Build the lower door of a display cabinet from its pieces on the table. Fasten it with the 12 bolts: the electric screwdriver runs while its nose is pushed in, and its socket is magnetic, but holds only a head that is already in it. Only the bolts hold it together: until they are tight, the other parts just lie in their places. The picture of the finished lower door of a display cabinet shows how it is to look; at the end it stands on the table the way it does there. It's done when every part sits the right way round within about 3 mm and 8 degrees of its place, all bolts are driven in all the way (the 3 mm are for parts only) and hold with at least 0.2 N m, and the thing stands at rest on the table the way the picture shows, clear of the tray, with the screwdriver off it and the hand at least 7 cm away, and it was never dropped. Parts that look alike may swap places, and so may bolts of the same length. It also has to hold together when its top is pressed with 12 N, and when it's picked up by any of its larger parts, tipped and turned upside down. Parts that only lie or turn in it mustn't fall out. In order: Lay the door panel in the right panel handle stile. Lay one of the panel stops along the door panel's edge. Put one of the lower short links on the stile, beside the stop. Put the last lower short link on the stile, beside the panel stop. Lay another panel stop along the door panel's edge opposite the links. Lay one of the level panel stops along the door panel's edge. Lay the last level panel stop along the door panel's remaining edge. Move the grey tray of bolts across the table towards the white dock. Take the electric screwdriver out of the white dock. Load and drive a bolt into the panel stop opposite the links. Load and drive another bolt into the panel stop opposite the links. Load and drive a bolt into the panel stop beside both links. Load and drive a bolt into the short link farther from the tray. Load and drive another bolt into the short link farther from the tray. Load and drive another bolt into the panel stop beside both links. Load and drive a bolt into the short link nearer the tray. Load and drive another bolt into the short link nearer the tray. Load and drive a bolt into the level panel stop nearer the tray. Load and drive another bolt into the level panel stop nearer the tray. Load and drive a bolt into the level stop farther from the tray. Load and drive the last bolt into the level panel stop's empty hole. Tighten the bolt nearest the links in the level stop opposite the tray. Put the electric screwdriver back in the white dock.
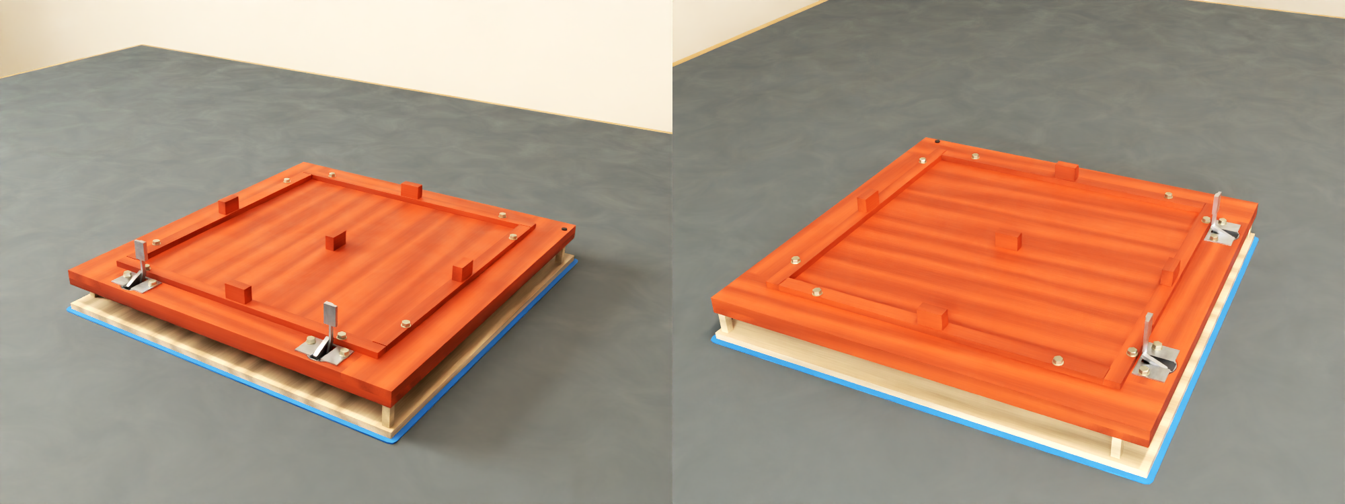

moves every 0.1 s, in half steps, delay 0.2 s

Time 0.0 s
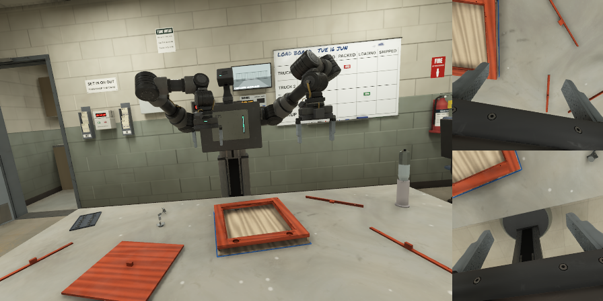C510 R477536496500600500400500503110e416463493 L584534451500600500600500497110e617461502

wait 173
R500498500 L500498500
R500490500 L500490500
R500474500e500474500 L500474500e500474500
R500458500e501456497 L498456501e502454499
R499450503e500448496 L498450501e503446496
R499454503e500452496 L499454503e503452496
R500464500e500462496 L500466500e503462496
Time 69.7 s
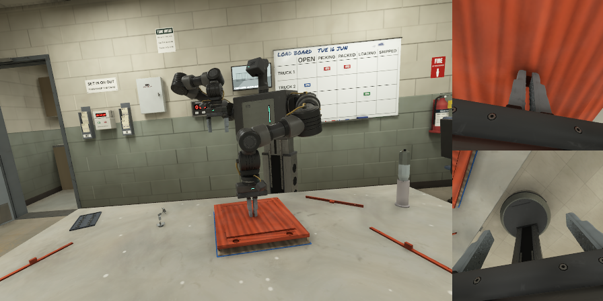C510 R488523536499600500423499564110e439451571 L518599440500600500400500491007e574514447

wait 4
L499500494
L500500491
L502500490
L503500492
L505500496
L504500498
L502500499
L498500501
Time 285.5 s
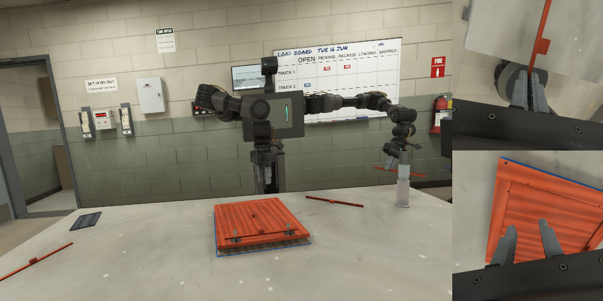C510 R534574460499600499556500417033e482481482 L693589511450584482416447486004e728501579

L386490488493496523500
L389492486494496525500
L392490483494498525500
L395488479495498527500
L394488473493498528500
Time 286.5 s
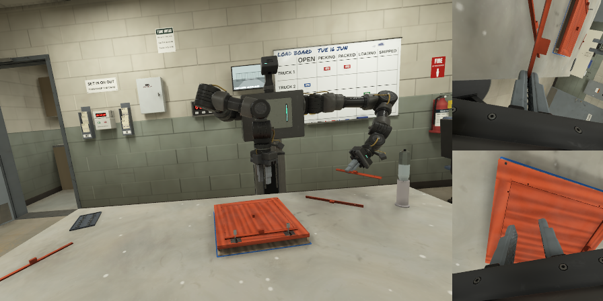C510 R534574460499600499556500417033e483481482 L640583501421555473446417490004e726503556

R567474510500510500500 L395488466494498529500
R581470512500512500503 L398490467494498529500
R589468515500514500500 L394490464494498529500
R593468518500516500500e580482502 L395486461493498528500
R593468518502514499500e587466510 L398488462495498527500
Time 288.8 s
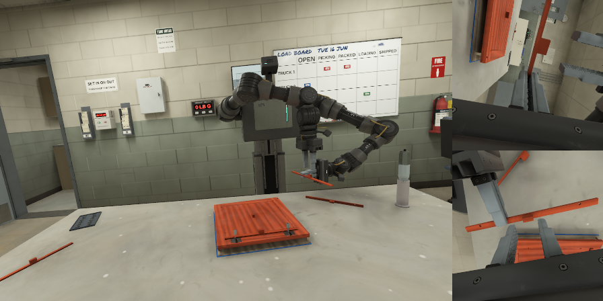C510 R584565469500600500532500405032e528475484 L579576480406500467500400500004e696540515

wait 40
R500504500
R500510500
R500520500502500499500
R502526499
R502528499502498499500
R500526500
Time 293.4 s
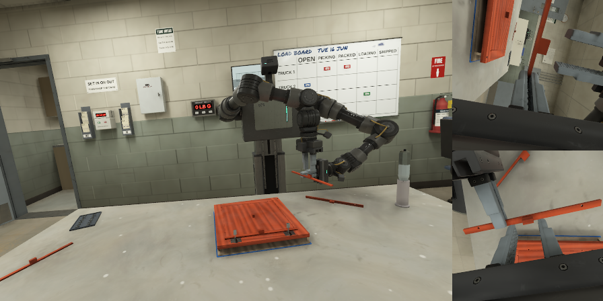C510 R584568469500600501532501405032e528476484 L579576480406500467500400500004e696540515

R501520502
R501516502
R501512502
R501508502
R500504500
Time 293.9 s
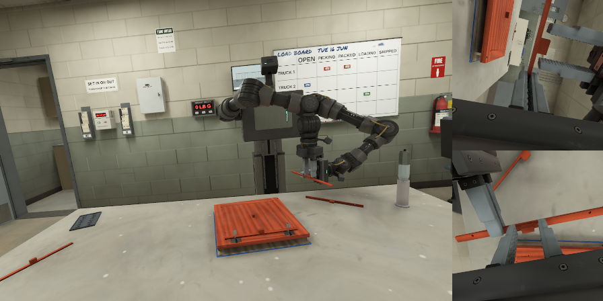C510 R584574469500600501533501406032e529481483 L579576480406500467500400500004e696540515

hold
hold
R498500501500500500468
hold
hold
hold
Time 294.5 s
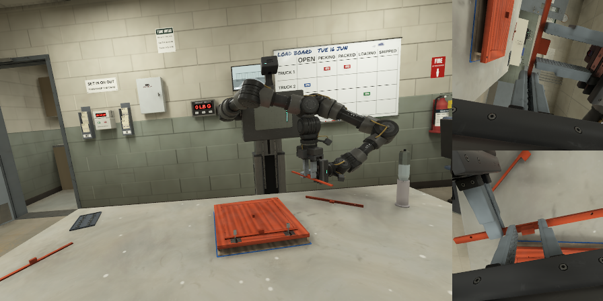C510 R584575469500600501533501406025e529482483 L579576480406500467500400500004e696540515

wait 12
L500498500500500500514
hold
hold
hold
hold
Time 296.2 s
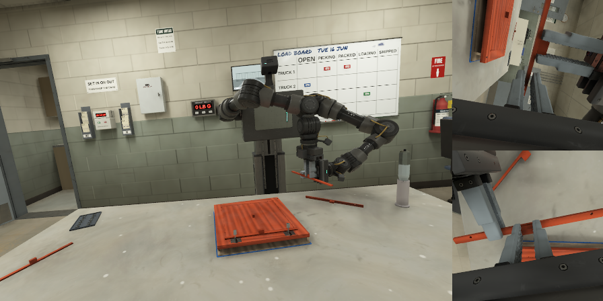C510 R584575469500600501533501406017e529482483 L579575480406500467500400500017e696540515

hold
L500500500
L505500502
L513500505
L525500510e516488510
L537502513
L544502514
L544500514
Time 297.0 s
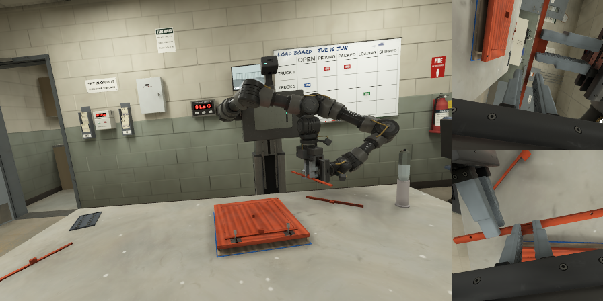C510 R584575469500600501533501406017e529482483 L582575481406500467500400500018e698539516

L537500513
L527500510
L512500506
hold
hold
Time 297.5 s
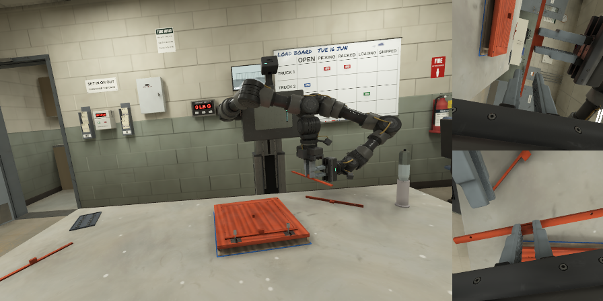C510 R584575469500600501533501406017e529482483 L592576485406500467500400500018e705535522

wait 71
R496500502500498500500
R487502502500494500500
R472504502499486498500
R453506503499476498500
R433510503500464500500
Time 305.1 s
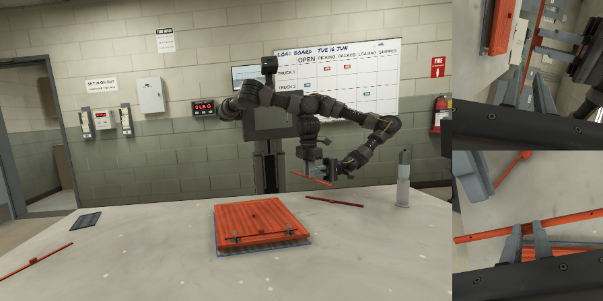C510 R583575469500600501535501406017e528482483 L592576485406500467500400500018e705535522

R417512502500456500500e434484491
R405514505500448500500
R399512506500446500500
R397514507500446500500
R398514509500446500500
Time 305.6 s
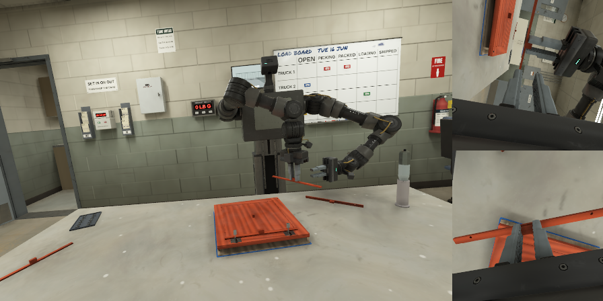C510 R565578470500600500564500423017e512479480 L592576485406500467500400500018e705535522

R399514510500444500500e419486507
R398514509498444501500
R398516509498444501500
R401518507500446500500e415508516
R410520505500450500500e416522518
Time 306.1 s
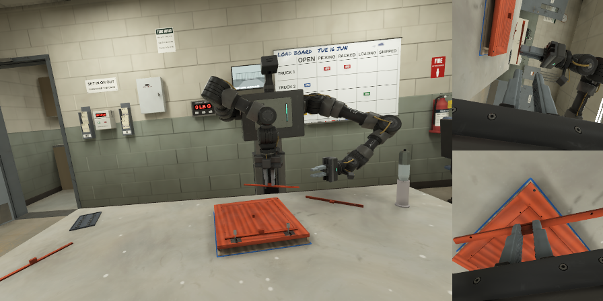C510 R539581472500600500593500463017e490476481 L592576485406500467500400500018e705535522

R423526506500458500500
R443530505500468500500e442538514
R462528500498478501500e460540508
R479524501499488503500
R489518501
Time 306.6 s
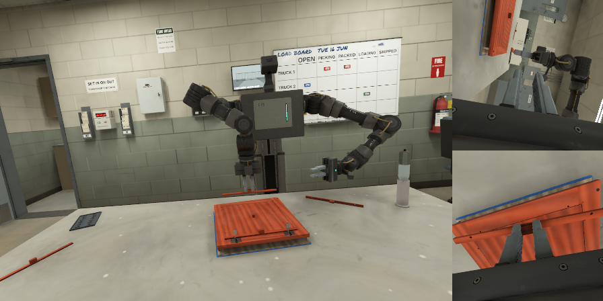C510 R516588473500600500600500505017e468483486 L592576485406500467500400500018e705535522

R498512501500498500500
R502506499
hold
hold
hold
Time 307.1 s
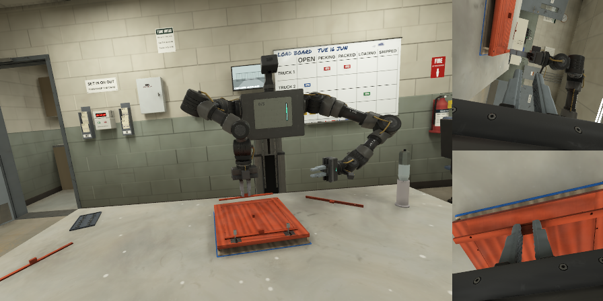C510 R514592473500600500600500509017e467486486 L592576485406500467500400500018e704534522

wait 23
R499502498
R500506496
R501514493
R504520489e503524496
R504522489
R501518493e496528500
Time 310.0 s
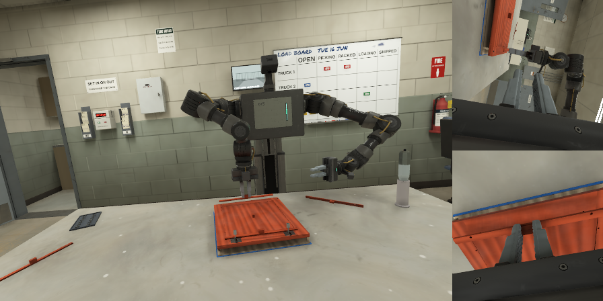C510 R515593473500600500600500509017e468487485 L592576485406500467500400500018e704534522

R500514496
R500510500
R502506499
R500504500
hold
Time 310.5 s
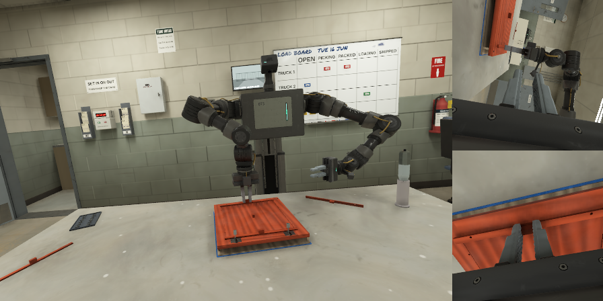C510 R515598471500600500600500509017e468493485 L592576485406500467500400500018e704534522

hold
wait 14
R500500500500500500515
R500500500500500500511
hold
hold
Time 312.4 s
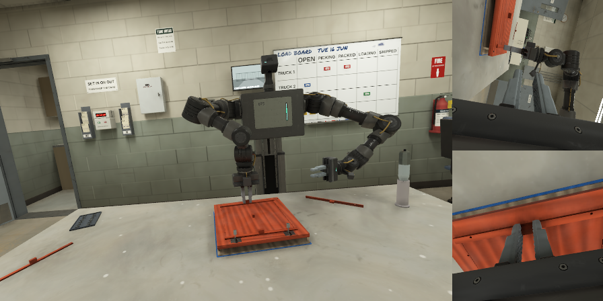C510 R515598471500600500600500509025e468493485 L592576485406500467500400500018e704534522

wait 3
R501496502
R499488503
R498474501
R498462501
R500456500
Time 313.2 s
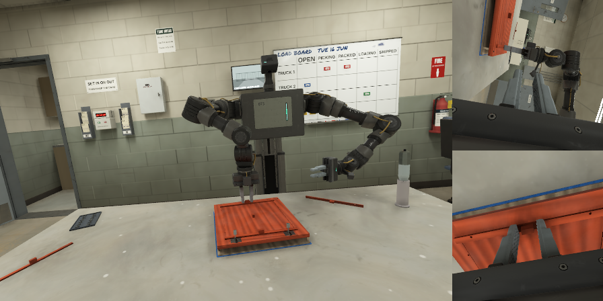C510 R515597471500600500600500509028e467491485 L592576485406500467500400500018e704534522

R498460501
R499468498
R500478500
hold
R500498500
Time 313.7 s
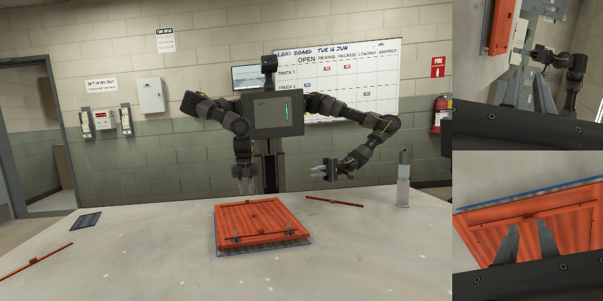C510 R515587471500600500600500509028e466485486 L592576485406500467500400500018e704534522

hold
hold
hold
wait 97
L502502499504500494500
L505504496511498486500
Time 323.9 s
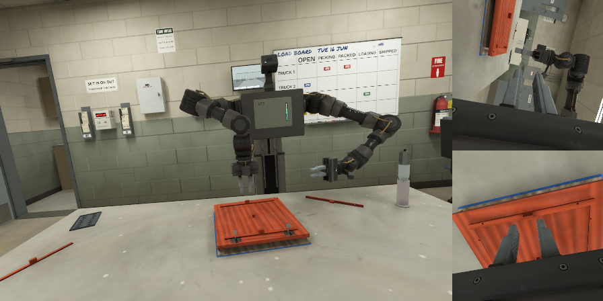C510 R515586471500600500600500509028e466485486 L592576485406500467500400500018e704534522

L508508494522496472500
L512512492532496460500
L515516490543494446500
L519518489551490434503
L525518488553484426500e460378411
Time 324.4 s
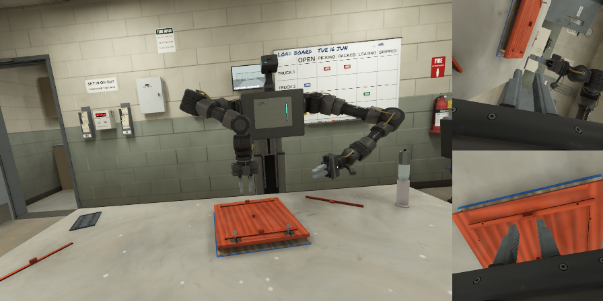C510 R515586471500600500600500509028e466485486 L594578483411533468473407477018e708522519

L530518488552480422500
L533514486548478420500
L535512486544474420503e337360376
L536512487537474425495
L532516489532476432500
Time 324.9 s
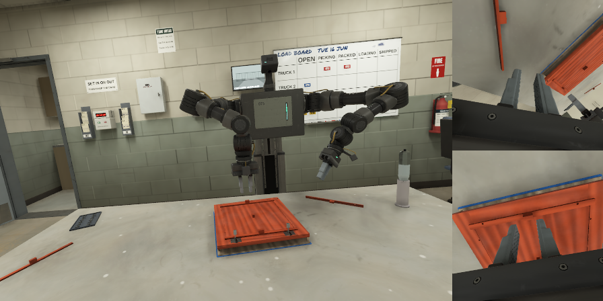C510 R515587471500600500600500509028e466485486 L602583480458589485435459436021e686490492

L524516495523480447500
L517518499517486461500
L510518502510492480500
L503518501
L499512503501500497500
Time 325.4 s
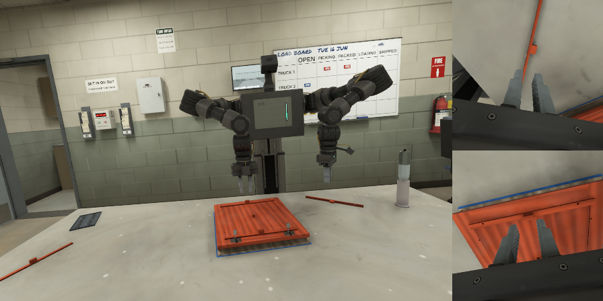C510 R515587471500600500600500509028e466485486 L608586478498600499437498422016e660480482

hold
hold
hold
hold
hold
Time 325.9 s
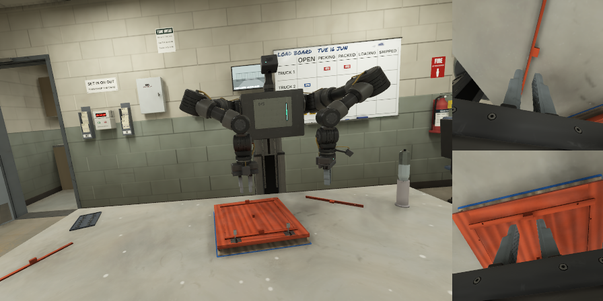C510 R515587471500600500600500509028e466485486 L608588479500600500438499422016e656481480

hold
hold
L500500500
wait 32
L498504501
L496510502
L494520505e498530496
L488532508
L485540510
L483544510
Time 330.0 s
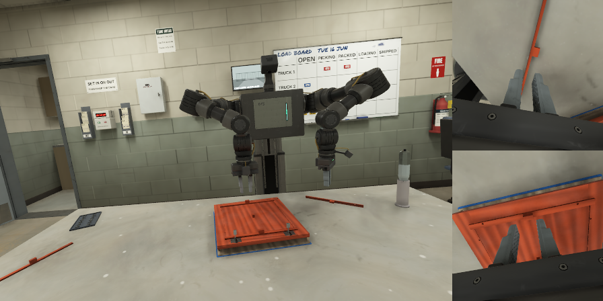C510 R515587471500600500600500509028e466485487 L607590479500600500438500422016e656484480

L483546510
L483544510
L487536506
L492530506
L496524502
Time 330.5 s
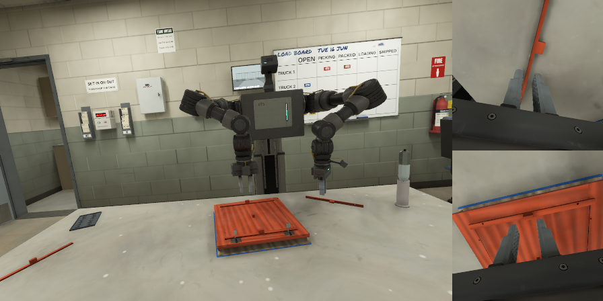C510 R515586471500600500600500509028e466485487 L602603482500600500438500422016e650496478

L498518501
L498512501
L499510503
hold
L501502502
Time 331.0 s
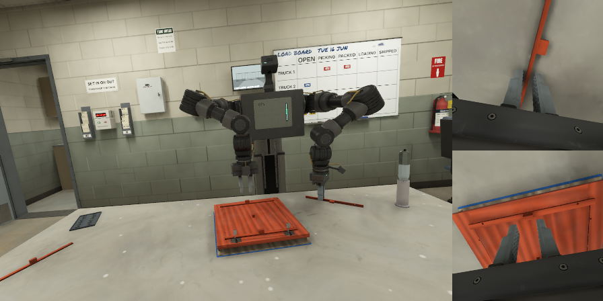C510 R515587471500600500600500509028e466485487 L601608482500600500438500422016e649500478

L500500500500500500484
hold
hold
hold
hold
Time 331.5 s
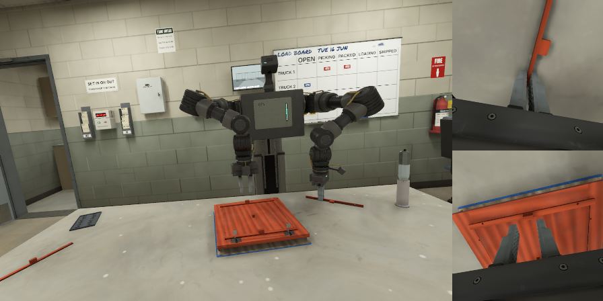C510 R515586471500600500600500509028e466485487 L601608482500600500438500422004e649501478

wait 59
L500496500
L500492500
R509496500500494500500 L500482500
R518490500500488500504 L500472500
R536484501500476500500 L499460498499502503500
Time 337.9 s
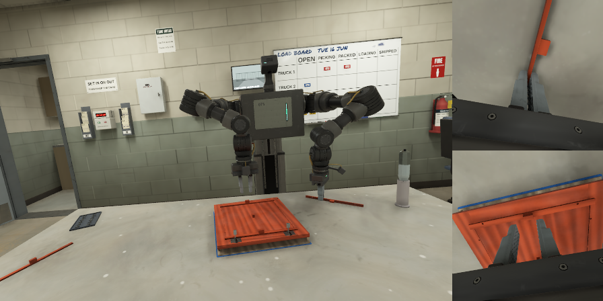C510 R515587471500600500600500509028e466485487 L601608482500600500438500422004e649500478

R551478500500462500500 L497450499498502505500
R568470499500448500500 L490448498494506516500
R581464497500440500500e576466482 L481450498488512530500
R590462497500434500500 L472458498481518544500
R594458498500430500500 L463464497475522559500
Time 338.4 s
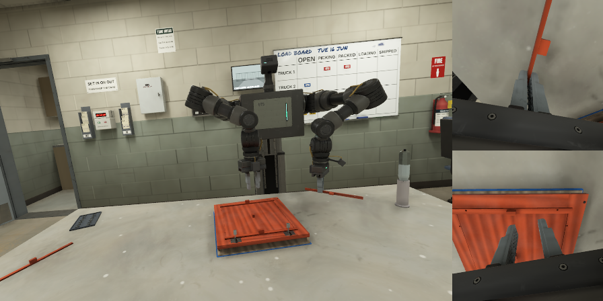C510 R525582471500600500594500535032e474481484 L600597482495600498436495423004e654493479

R594458498500428500503 L457468498466524569500e653572571
R594456493500430500500e589460500 L454466497460524574500
R593458496500430500497 L456466496455522574500
R594456498500430500500 L460462495451520574500
R593458500500430500500 L465462497447516574500
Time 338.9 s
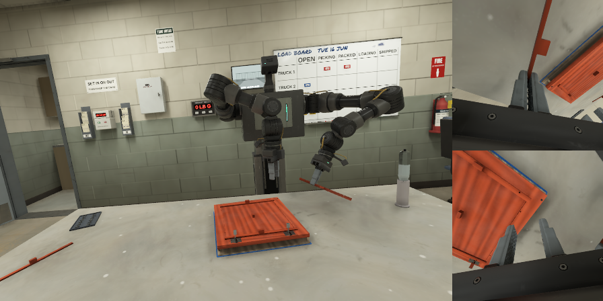C510 R551570470499600500550500586035e501470482 L589587481440577479441440447004e692510498

R594458498499430498500 L469460495446512572500
R587466496501434497500 L475464494452508563500
R576476497502440499500 L479470497460504552500e484576532
R559490499500452500500 L485480501471502538500
R546504498499464498500 L490488502479502526500
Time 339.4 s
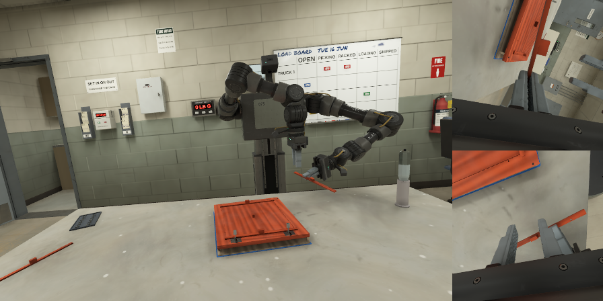C510 R575560469500600500491500600032e523463486 L581577480407519468485402488004e699535516

R528516498500478500500 L495494503
R515522499500488500500 L496498502495500504500
R505520502
R501516502
hold
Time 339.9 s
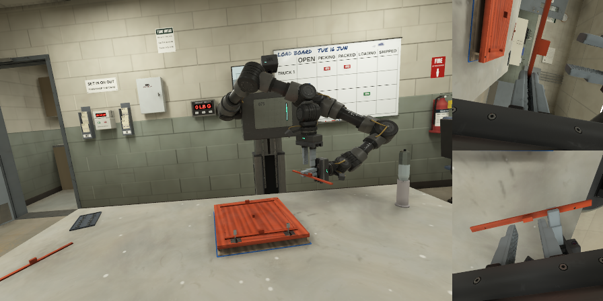C510 R584562469499600500468499595032e531464488 L580574480406500467500400500004e697540517

hold
hold
hold
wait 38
R500504500
R500510500
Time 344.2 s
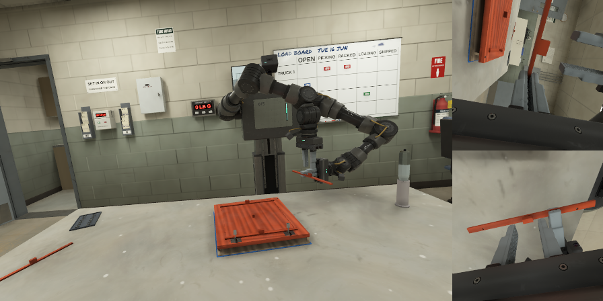C510 R584564469500600500468500595032e531466488 L579575480406500467500400501004e696541517

R501518502498500501500
R503526501
R503528501
R502526499
R500520500
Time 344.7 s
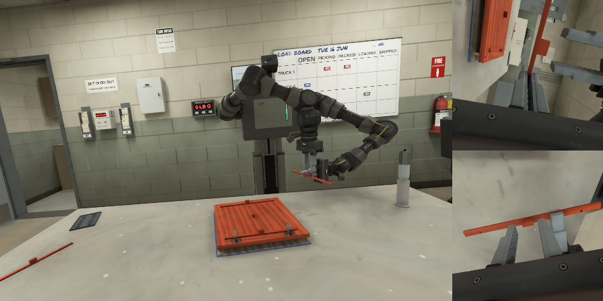C510 R584569469499600500468500595032e533469487 L579575480406500467500400501004e696541517

R500518500
R500514500e496518495
R500510500
hold
hold
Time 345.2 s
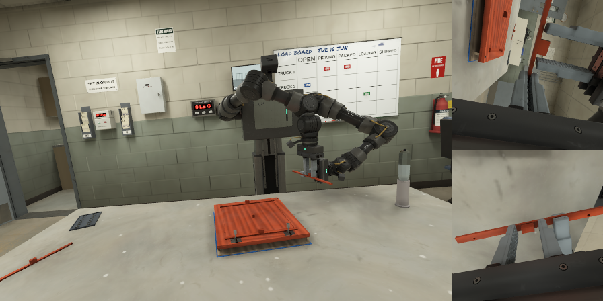C510 R584574469499600500468500595032e533473486 L579575480406500467500400501004e697541517

R499500503499500498468
hold
R500500500500500500500
hold
hold
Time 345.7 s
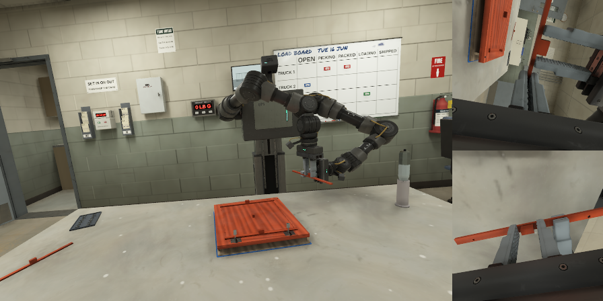C510 R584574469500600499468501595017e532474486 L579575480406500467500400501004e697541517

hold
hold
hold
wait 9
L498500501500500500514
hold
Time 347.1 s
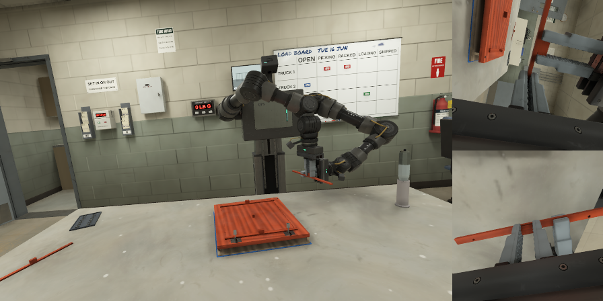C510 R584574469500600499467501595017e533474486 L579575480406500467500400501004e697541517

hold
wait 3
L504500500
L511500504
L521500508
L533500513
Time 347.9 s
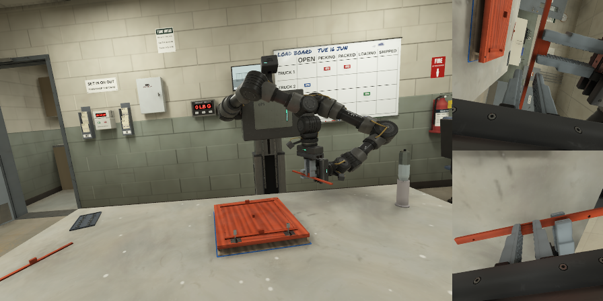C510 R584574469500600499468501595017e533474486 L580575480406500467500400501018e697541518

L543500517
L546500518
L538498515e523480520
Re496506497 L527500510
L516500506
